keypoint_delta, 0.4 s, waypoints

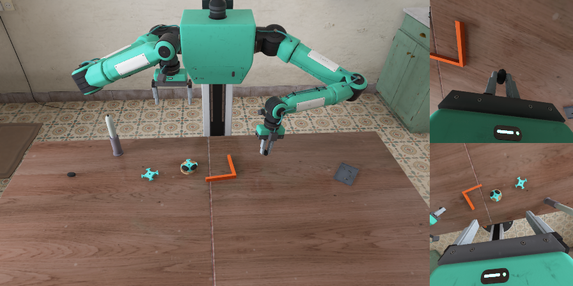R -156 629 970, 0 100 0, -100 0 0, 110. L 214 897 988, -12 98 -14, 97 14 21, 20. Base. Camera 989, 0 65 76, 100 0 0

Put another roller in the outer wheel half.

R499500500501500500501500500 L352496516472497487498493478 B500500500
